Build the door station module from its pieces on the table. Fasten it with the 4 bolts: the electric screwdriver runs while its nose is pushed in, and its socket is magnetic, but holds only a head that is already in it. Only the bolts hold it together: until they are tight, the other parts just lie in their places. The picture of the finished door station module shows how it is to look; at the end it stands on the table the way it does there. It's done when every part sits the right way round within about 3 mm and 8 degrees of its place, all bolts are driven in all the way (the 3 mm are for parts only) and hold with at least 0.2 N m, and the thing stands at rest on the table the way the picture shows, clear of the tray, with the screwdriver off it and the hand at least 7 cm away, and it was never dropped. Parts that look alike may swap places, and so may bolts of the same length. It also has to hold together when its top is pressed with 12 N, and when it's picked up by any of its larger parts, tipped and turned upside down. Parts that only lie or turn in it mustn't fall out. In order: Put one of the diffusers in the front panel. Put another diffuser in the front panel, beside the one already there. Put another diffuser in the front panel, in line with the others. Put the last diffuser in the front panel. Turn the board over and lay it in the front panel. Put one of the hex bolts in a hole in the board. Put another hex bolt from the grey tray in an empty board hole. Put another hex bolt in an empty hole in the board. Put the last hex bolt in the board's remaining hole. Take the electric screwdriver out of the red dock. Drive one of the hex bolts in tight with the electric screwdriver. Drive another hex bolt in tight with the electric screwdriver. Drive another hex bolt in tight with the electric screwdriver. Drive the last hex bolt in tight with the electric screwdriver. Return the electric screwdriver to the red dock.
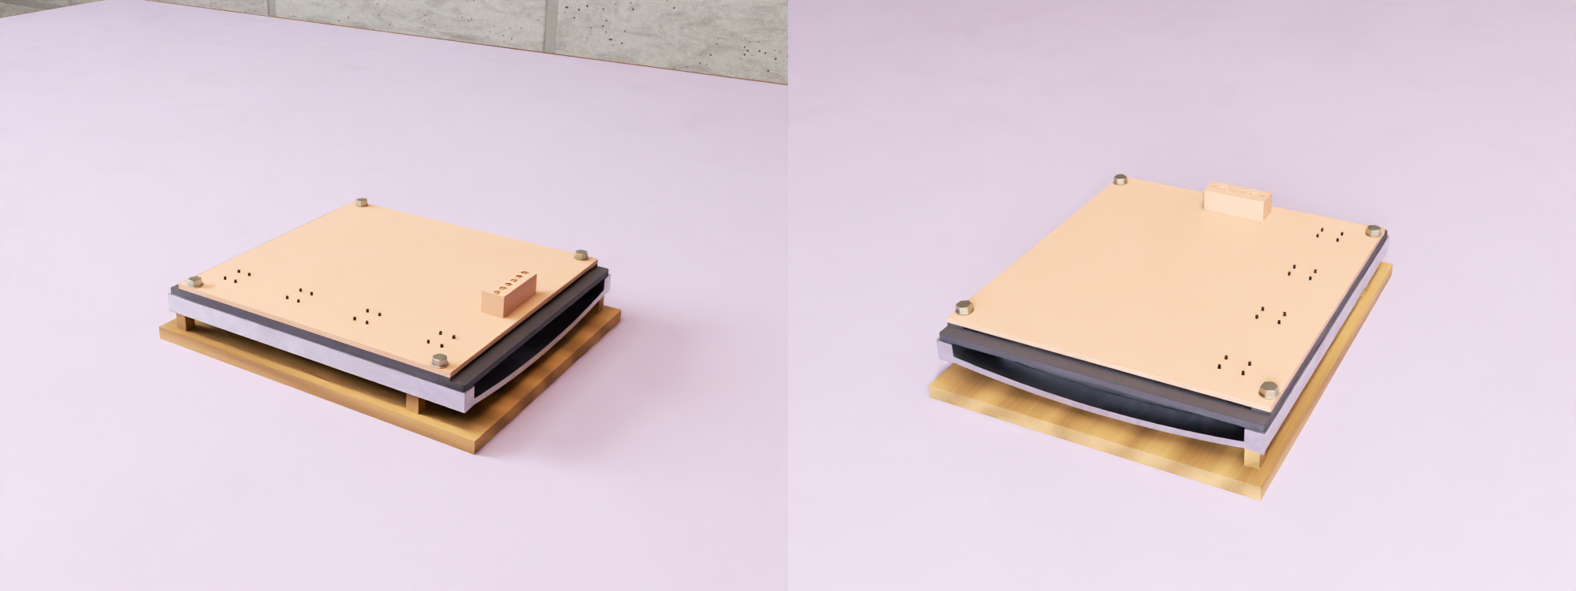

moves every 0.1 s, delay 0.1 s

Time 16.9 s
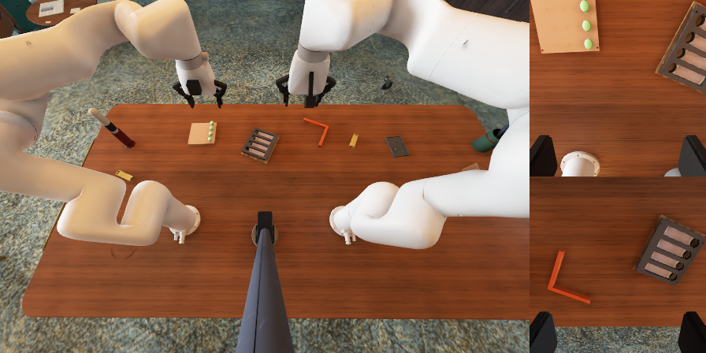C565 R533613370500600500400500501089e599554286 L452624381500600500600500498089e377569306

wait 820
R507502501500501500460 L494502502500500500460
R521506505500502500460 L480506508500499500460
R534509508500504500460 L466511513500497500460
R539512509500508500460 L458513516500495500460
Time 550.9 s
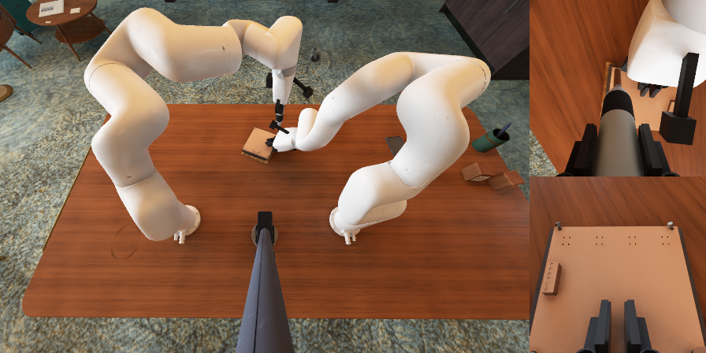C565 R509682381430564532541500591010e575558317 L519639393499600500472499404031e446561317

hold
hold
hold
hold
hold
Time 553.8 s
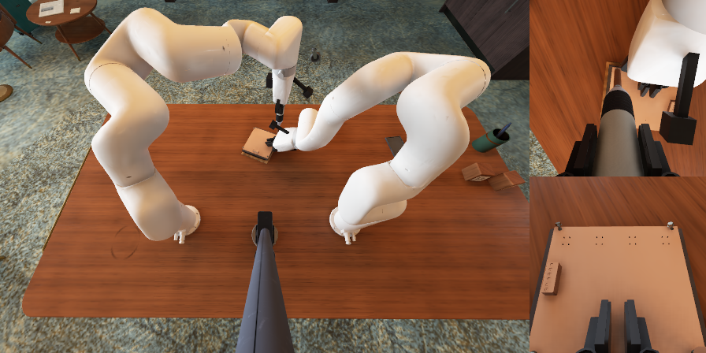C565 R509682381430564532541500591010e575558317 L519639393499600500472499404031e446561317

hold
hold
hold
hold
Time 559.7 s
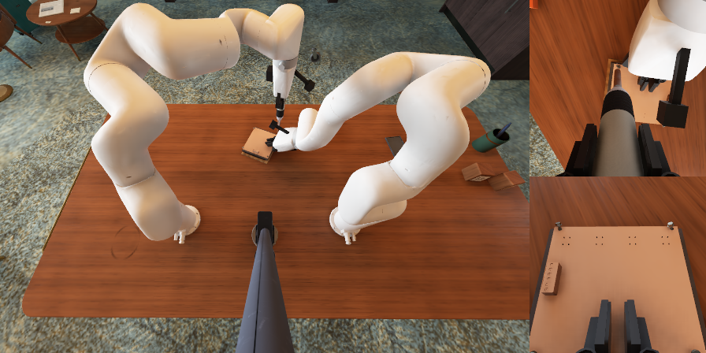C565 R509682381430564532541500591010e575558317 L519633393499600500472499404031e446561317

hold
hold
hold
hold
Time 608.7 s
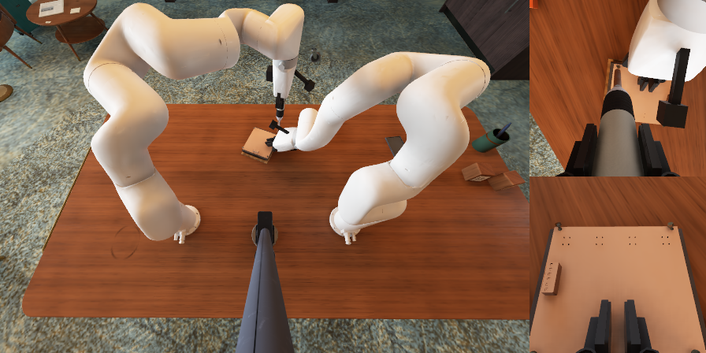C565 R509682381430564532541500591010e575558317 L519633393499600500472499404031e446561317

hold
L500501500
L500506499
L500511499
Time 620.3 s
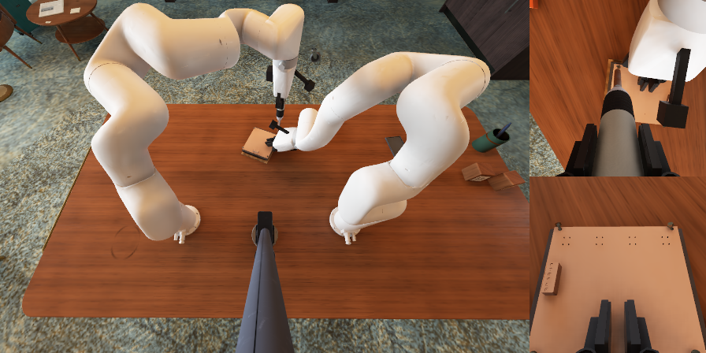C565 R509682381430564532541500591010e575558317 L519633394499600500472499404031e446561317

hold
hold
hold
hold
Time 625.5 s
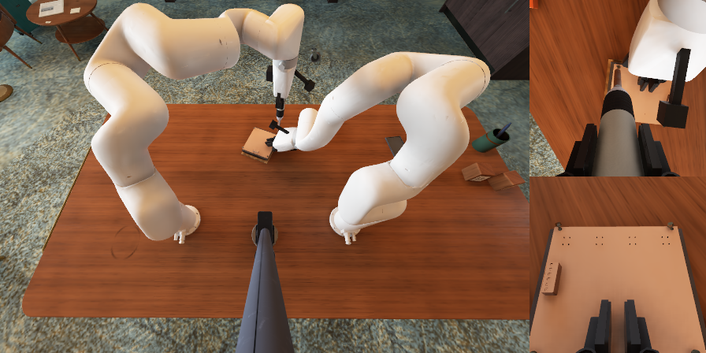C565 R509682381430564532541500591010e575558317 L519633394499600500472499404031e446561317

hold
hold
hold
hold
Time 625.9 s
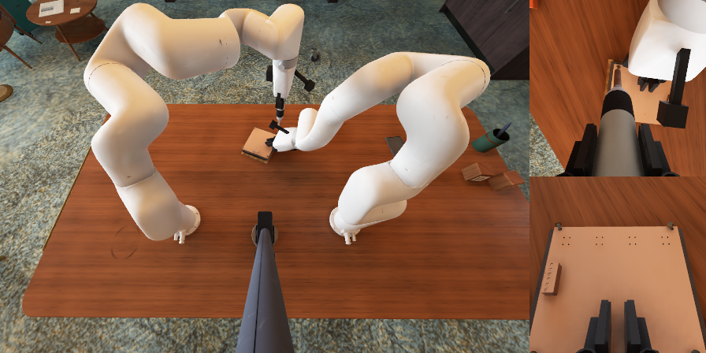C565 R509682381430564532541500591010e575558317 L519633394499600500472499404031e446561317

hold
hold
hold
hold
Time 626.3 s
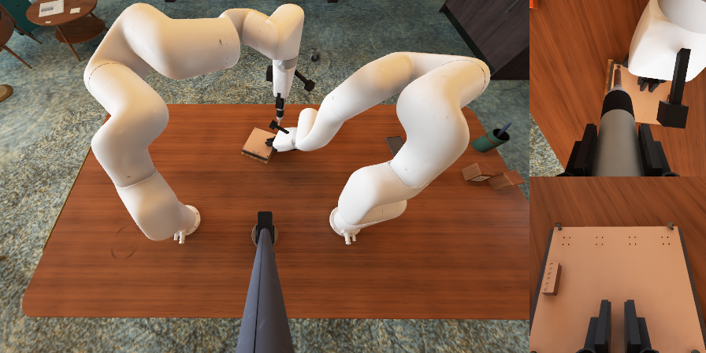C565 R509682381430564532541500591010e575558317 L519633394499600500472499404031e446561317

hold
hold
hold
hold
hold
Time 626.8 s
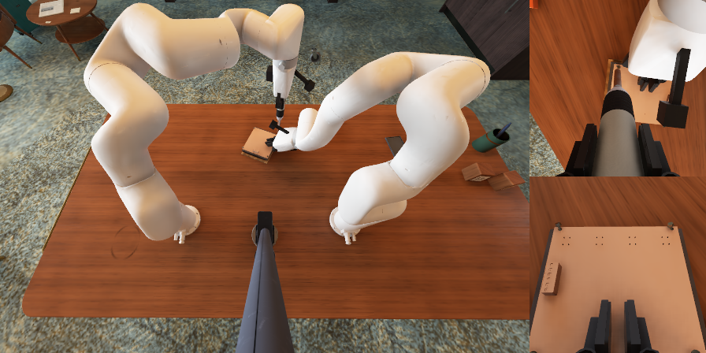C565 R509682381430564532541500591010e575558317 L519633394499600500472499404031e446561317

hold
L500504500
L499509499
L499514498
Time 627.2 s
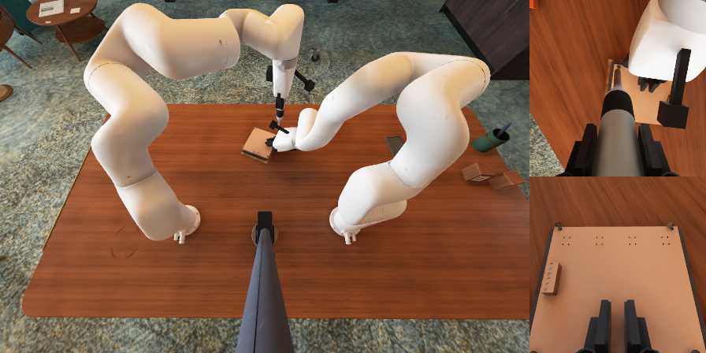C565 R509682381430564532541500591010e575558317 L519634394500600500472500404031e446561317

L499513498
L500508499
hold
hold
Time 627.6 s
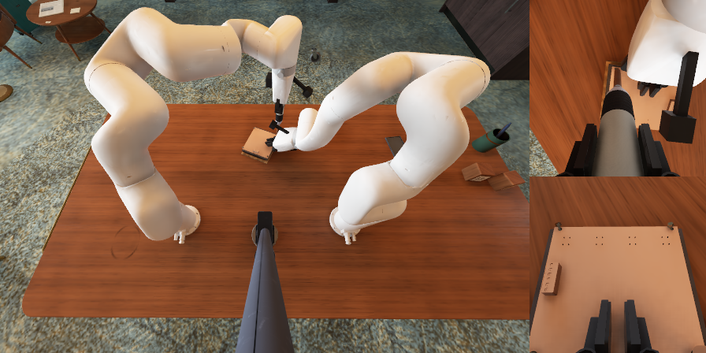C565 R509682381430564532541500591010e575558317 L519639393499600499472499404031e446561317

hold
hold
hold
hold
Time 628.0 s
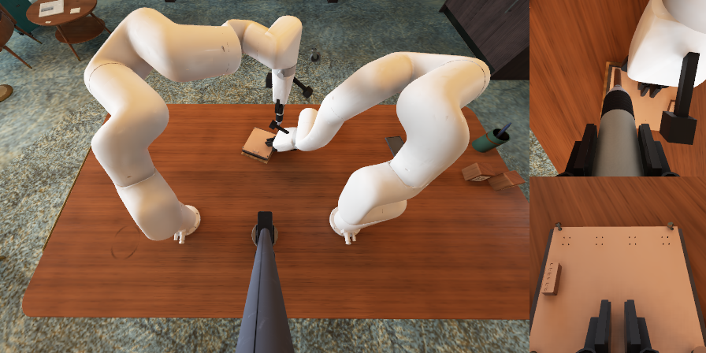C565 R509682381430564532541500591010e575558317 L519639393499600500472499404031e446561317

hold
hold
hold
hold
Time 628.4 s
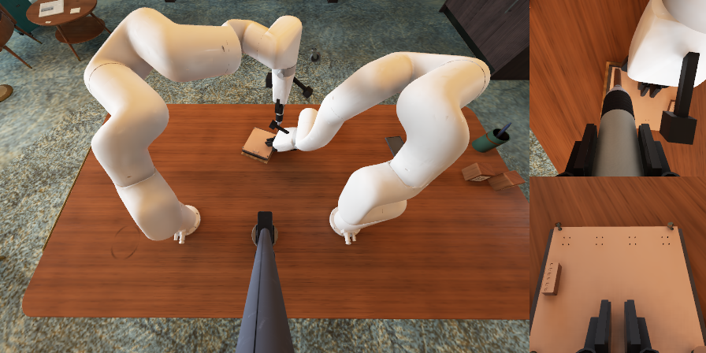C565 R509682381430564532541500591010e575558317 L519639393499600500472499404031e446561317

hold
hold
hold
hold
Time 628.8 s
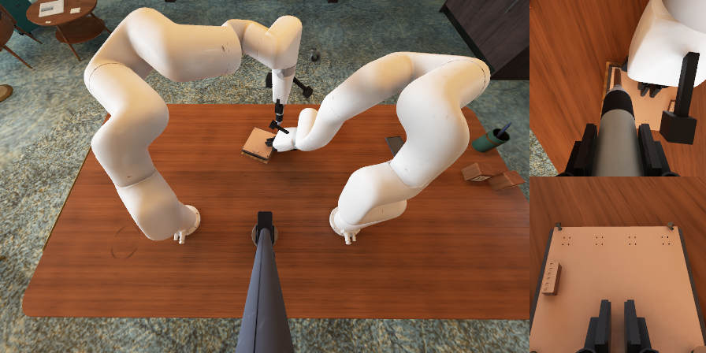C565 R509682381430564532541500591010e575558317 L519639393499600500472499404031e446561317

hold
hold
hold
hold
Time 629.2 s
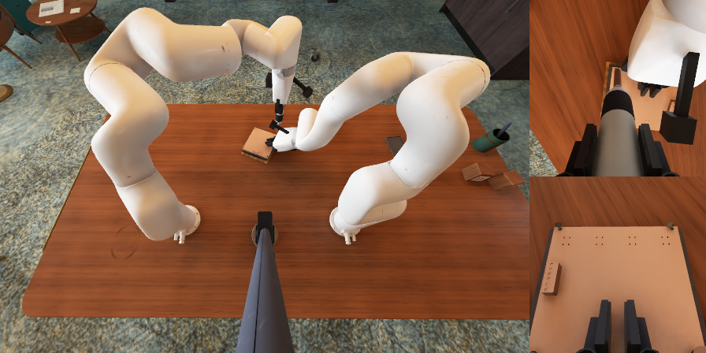C565 R509682381430564532541500591010e575558317 L519639393499600500472499404031e446561317

hold
hold
hold
hold
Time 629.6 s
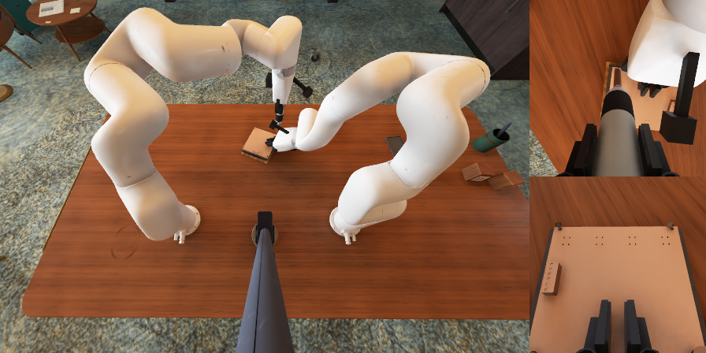C565 R509682381430564532541500591010e575558317 L519639393499600500472499404031e446561317

hold
hold
hold
hold
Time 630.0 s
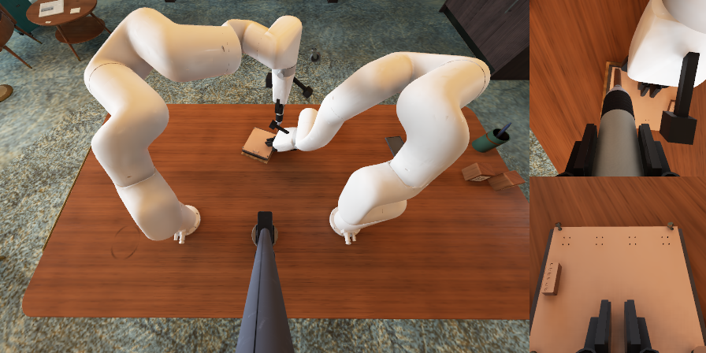C565 R509682381430564532541500591010e575558317 L519639393499600500472499404031e446561317

hold
hold
hold
hold
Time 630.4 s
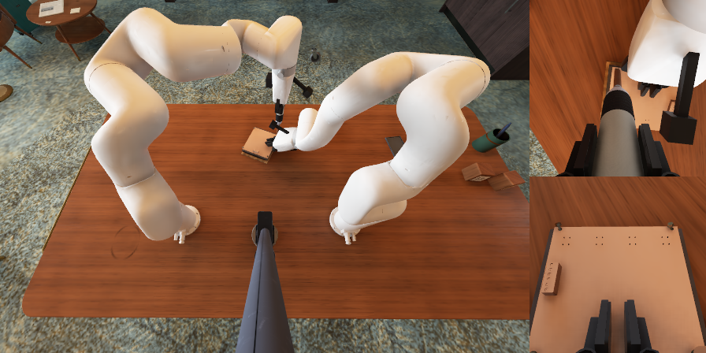C565 R509682381430564532541500591010e575558317 L519639393499600500472499404031e446561317

hold
hold
hold
hold
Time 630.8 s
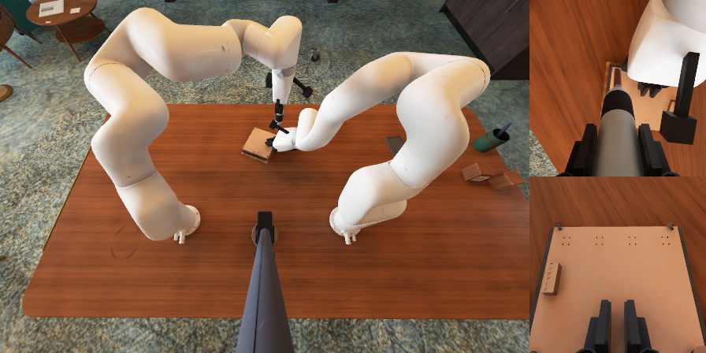C565 R509682381430564532541500591010e575558317 L519639393499600500472499404031e446561317

hold
hold
hold
hold
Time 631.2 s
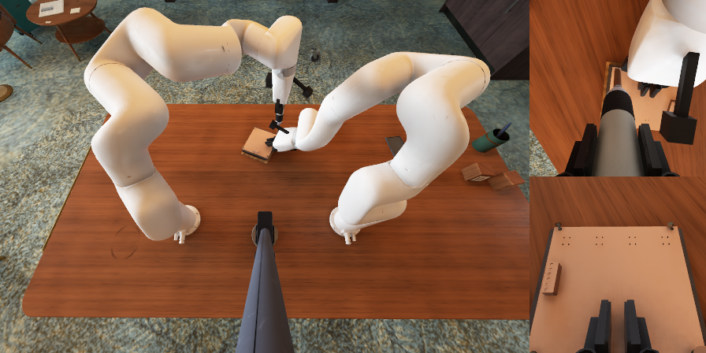C565 R509682381430564532541500591010e575558317 L519639393499600500472499404031e446561317

hold
hold
hold
hold
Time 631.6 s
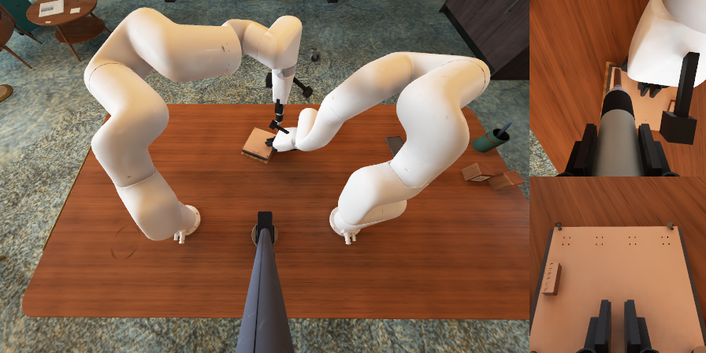C565 R509682381430564532541500591010e575558317 L519639393499600500472499404031e446561317

hold
hold
hold
hold
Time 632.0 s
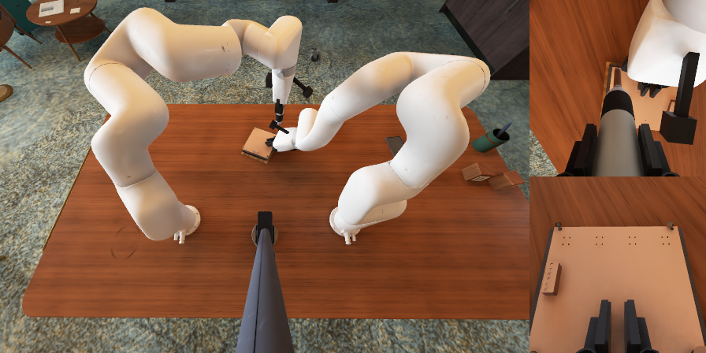C565 R509682381430564532541500591010e575558317 L519639393499600500472499404031e446561317

hold
hold
hold
hold
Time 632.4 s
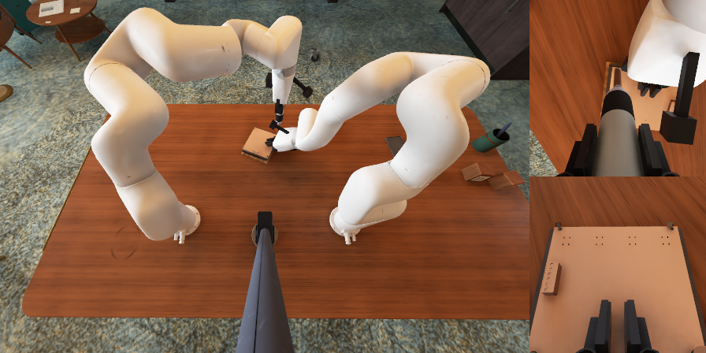C565 R509682381430564532541500591010e575558317 L519639393499600500472499404031e446561317

hold
hold
hold
hold
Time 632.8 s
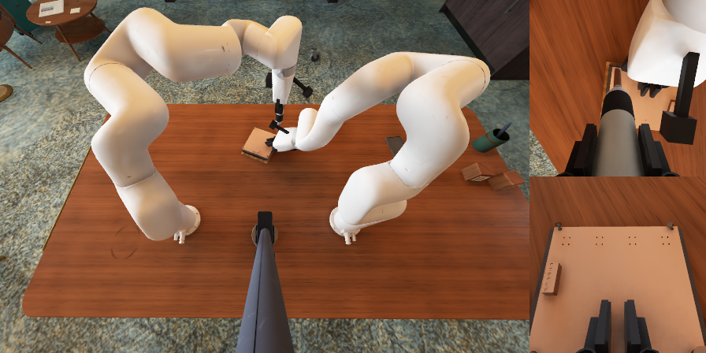C565 R509682381430564532541500591010e575558317 L519639393499600500472499404031e446561317

hold
hold
hold
hold
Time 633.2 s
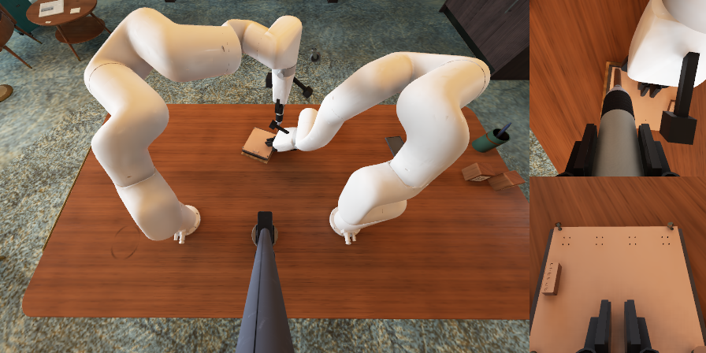C565 R509682381430564532541500591010e575558317 L519639393499600500472499404031e446561317

hold
hold
hold
hold
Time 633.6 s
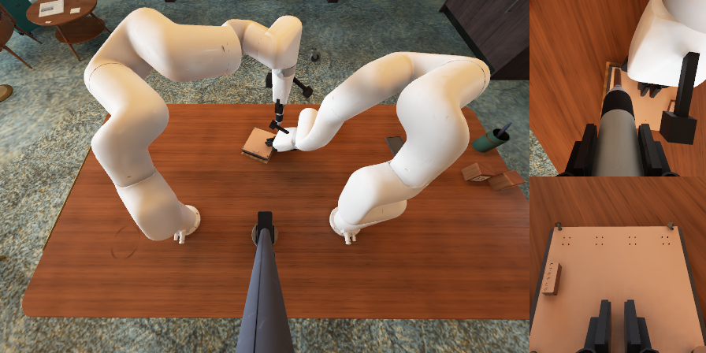C565 R509682381430564532541500591010e575558317 L519639393499600500472499404031e446561317

L500496500
L500491501
L501486502
L501485501
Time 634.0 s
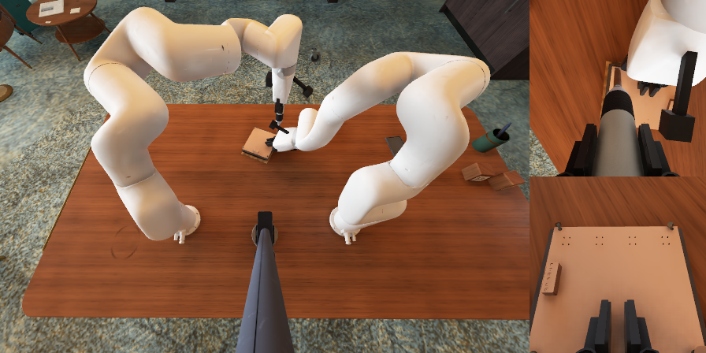C565 R509682381430564532541500591010e575558317 L519638393499600500472499404031e446561317

L500488501
hold
L500498500
hold
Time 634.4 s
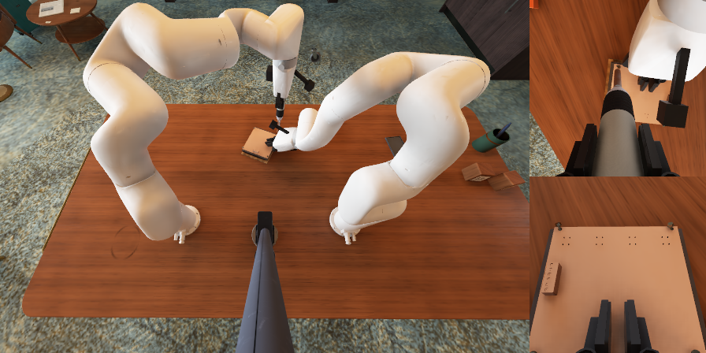C565 R509682381430564532541500591010e575558317 L519633394499600500472500404031e445561317

hold
hold
hold
hold
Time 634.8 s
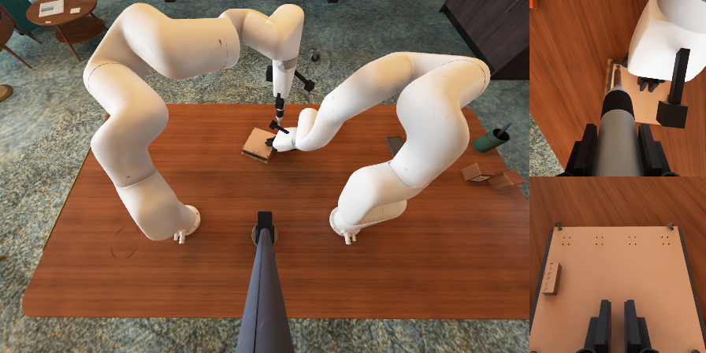C565 R509682381430564532541500591010e575558317 L519633393499600499472499404031e446561317

hold
hold
hold
hold
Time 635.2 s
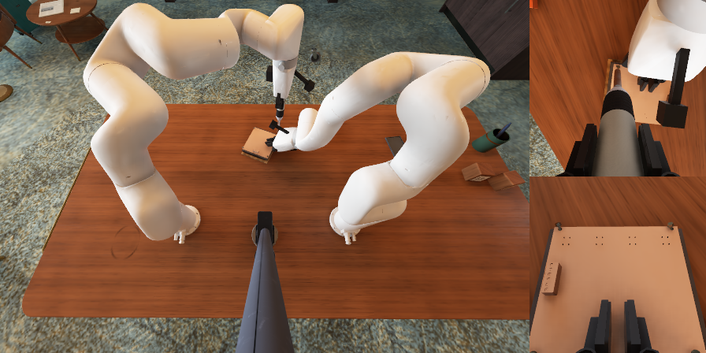C565 R509682381430564532541500591010e575558317 L519633393499600500472499404031e446561317

hold
hold
hold
hold
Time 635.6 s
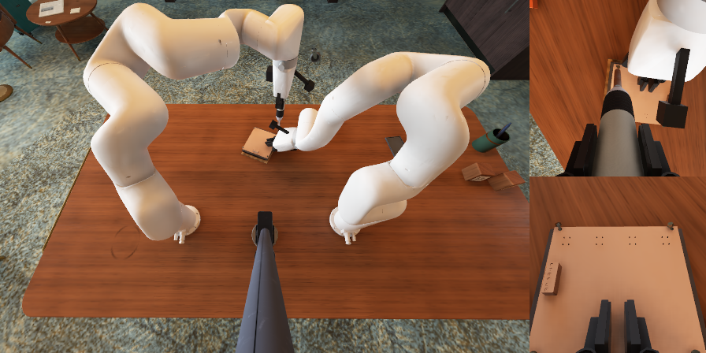C565 R509682381430564532541500591010e575558317 L519633393499600500472499404031e446561317

hold
hold
hold
hold
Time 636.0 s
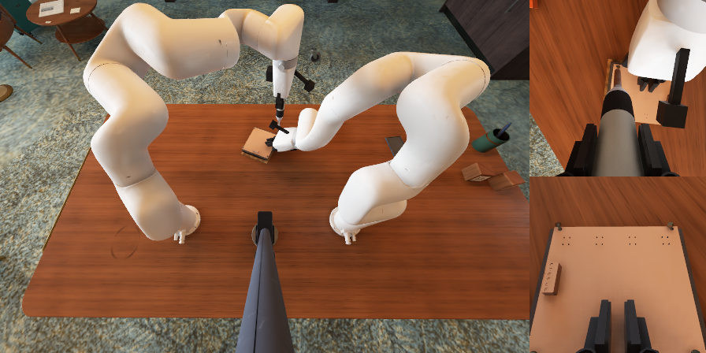C565 R509682381430564532541500591010e575558317 L519633393499600500472499404031e446561317

hold
hold
hold
hold
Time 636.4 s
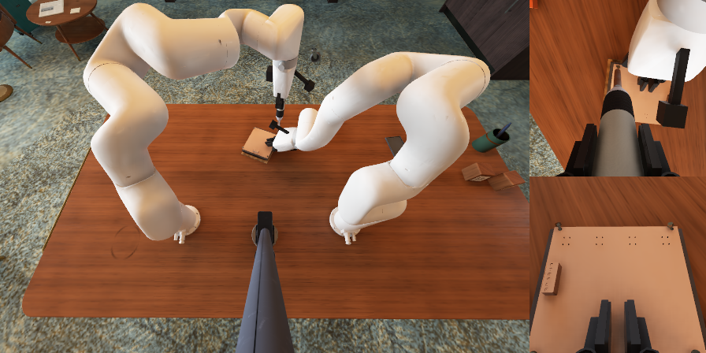C565 R509682381430564532541500591010e575558317 L519633393499600500472499404031e446561317

hold
hold
hold
hold
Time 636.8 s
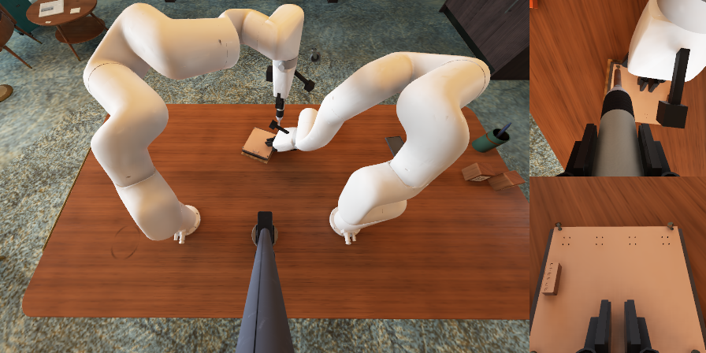C565 R509682381430564532541500591010e575558317 L519633393499600500472499404031e446561317

hold
hold
hold
hold
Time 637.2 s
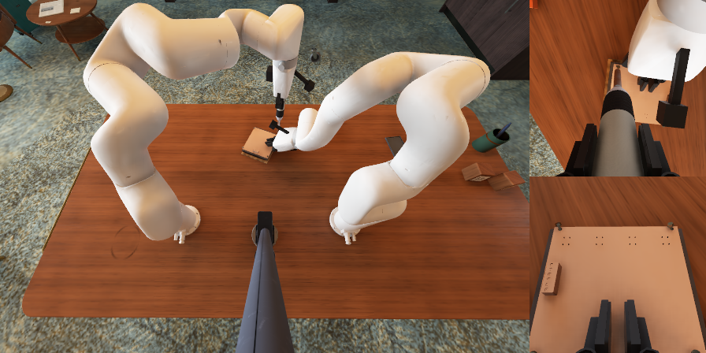C565 R509682381430564532541500591010e575558317 L519633393499600500472499404031e446561317

hold
hold
hold
hold
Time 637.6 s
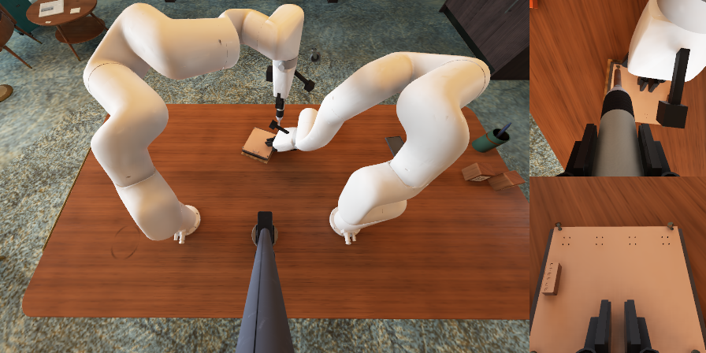C565 R509682381430564532541500591010e575558317 L519633393499600500472499404031e446561317

hold
hold
hold
hold
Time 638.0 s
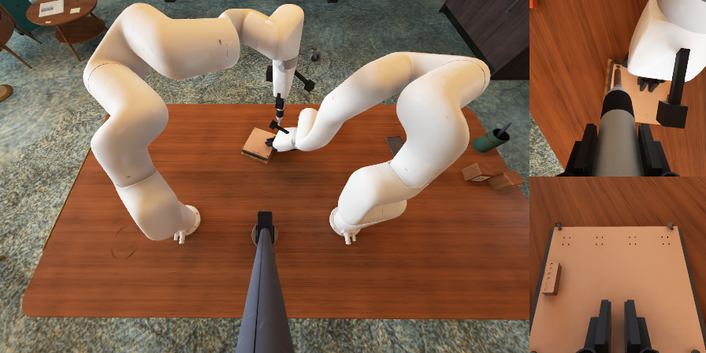C565 R509682381430564532541500591010e575558317 L519633393499600500472499404031e446561317

hold
hold
hold
hold
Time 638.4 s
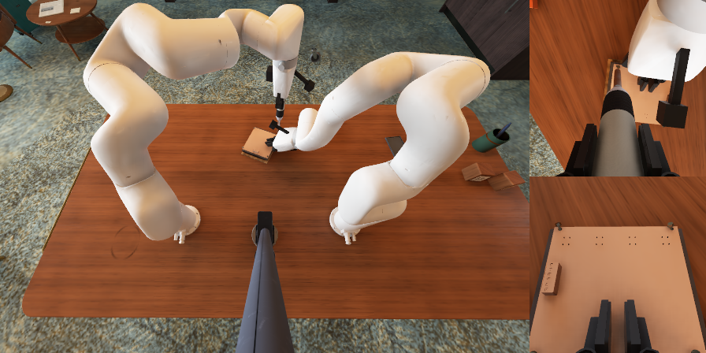C565 R509682381430564532541500591010e575558317 L519633393499600500472499404031e446561317

hold
hold
hold
hold
